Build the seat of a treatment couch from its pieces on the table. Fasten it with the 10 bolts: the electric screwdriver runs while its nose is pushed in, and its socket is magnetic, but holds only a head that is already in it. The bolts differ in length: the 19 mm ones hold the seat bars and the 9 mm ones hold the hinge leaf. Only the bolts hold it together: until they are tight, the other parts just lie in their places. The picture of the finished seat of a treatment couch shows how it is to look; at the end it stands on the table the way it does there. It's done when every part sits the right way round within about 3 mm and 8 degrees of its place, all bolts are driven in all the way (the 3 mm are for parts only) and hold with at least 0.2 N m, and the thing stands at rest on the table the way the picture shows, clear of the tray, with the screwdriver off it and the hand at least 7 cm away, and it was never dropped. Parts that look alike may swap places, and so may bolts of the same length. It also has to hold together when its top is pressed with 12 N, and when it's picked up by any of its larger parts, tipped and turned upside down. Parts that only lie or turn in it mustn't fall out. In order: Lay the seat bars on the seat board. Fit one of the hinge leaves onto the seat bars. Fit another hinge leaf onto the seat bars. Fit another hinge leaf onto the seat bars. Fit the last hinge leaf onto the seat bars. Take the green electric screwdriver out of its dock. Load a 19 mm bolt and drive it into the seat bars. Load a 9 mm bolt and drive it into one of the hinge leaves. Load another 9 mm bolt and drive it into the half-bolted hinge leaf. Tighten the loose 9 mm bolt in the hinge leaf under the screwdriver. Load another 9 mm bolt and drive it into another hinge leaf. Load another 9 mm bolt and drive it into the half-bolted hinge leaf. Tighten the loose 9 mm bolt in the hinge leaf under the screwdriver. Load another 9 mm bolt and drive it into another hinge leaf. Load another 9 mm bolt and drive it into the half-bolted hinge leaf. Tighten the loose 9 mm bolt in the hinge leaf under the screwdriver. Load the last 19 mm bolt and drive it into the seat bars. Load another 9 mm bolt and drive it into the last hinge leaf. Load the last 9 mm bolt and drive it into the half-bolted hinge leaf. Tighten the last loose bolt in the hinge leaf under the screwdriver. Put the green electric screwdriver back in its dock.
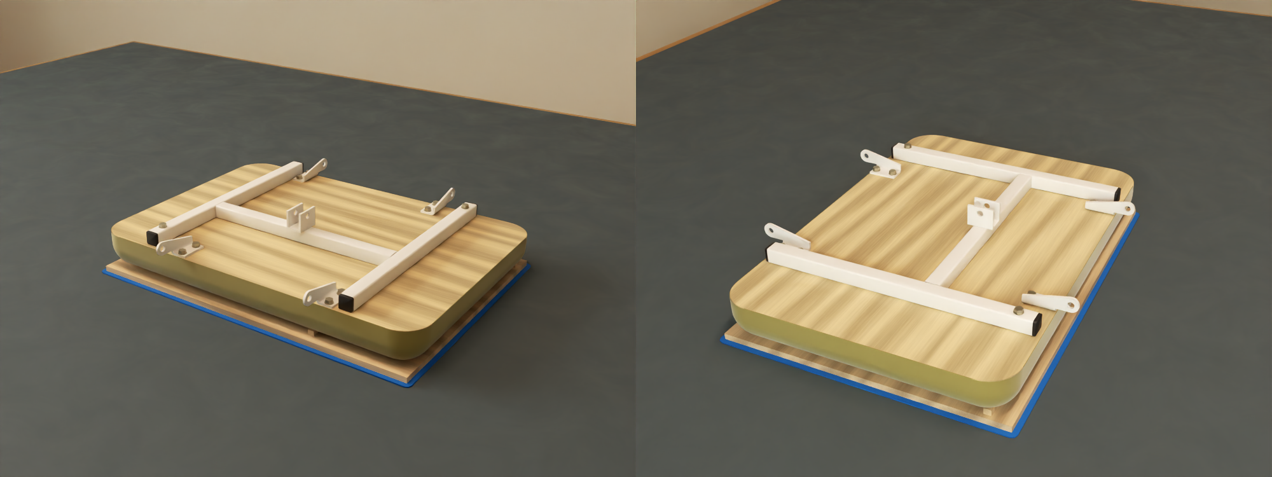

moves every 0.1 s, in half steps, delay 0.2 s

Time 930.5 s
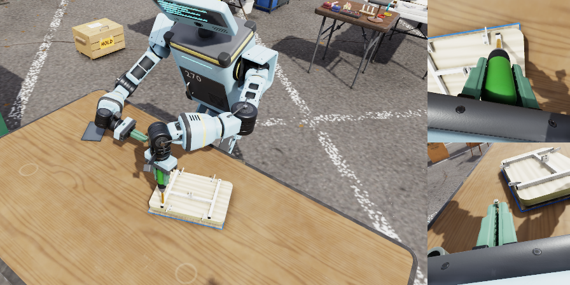C541 R443740527592524468467500406003e401731621 L469727455500600500417500556033e539673487

hold
hold
hold
L500510500
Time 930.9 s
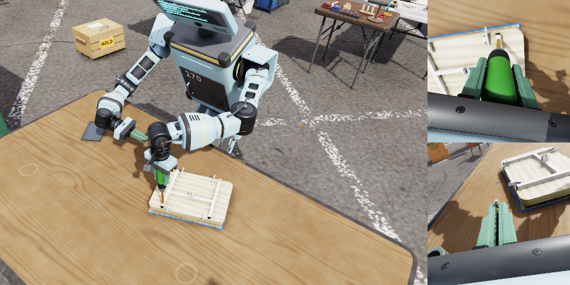C541 R443740527592524468467500406003e401731621 L469727455500600500417500556033e539673487

hold
hold
hold
hold
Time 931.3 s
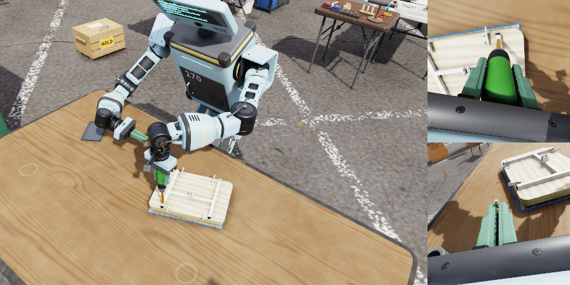C541 R443740527592524468467500406003e401731621 L469727455501600500417500556033e538673487

hold
hold
hold
hold
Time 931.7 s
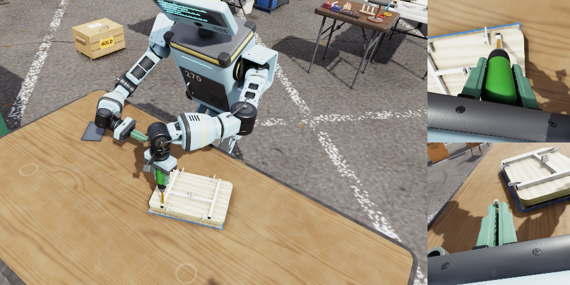C541 R443740527592524468467500406003e401731621 L469727455501600500417500556033e538673487

hold
hold
hold
hold
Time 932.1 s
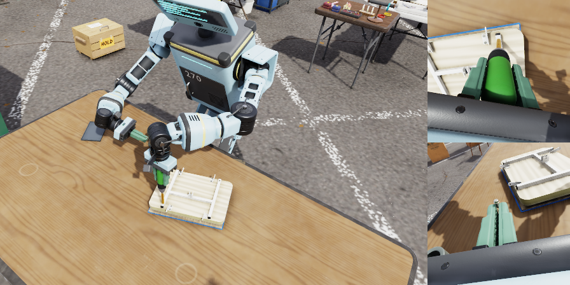C541 R443740527592524468467500406003e401731621 L469727455501600500417500556033e538673487

hold
L498508499
hold
hold
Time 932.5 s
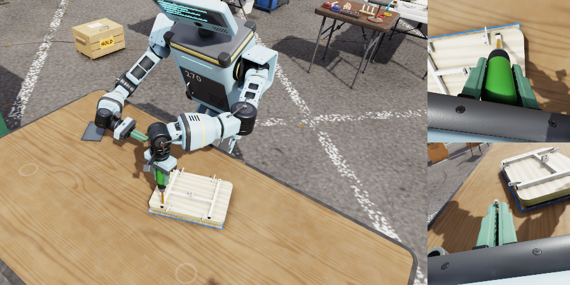C541 R443740527592524468467500406003e401731621 L469727455501600500417500556033e538673487

hold
hold
L500508500
hold
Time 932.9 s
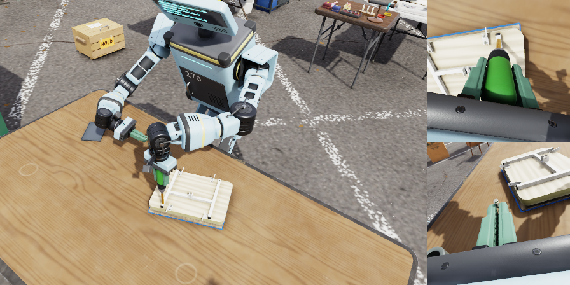C541 R443740527592524468467500406003e401731621 L468727455501600500417501556033e538673487

hold
hold
L500508500
hold
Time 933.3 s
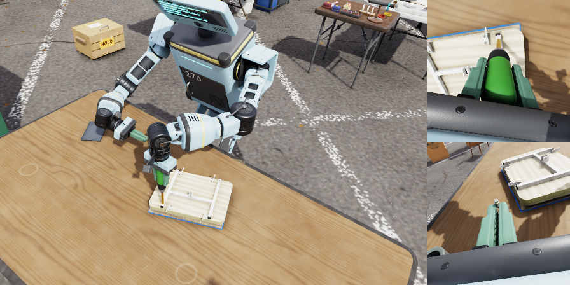C541 R443740527592524468467500406003e401731621 L468727455501600500417500556033e538673487

hold
hold
hold
hold
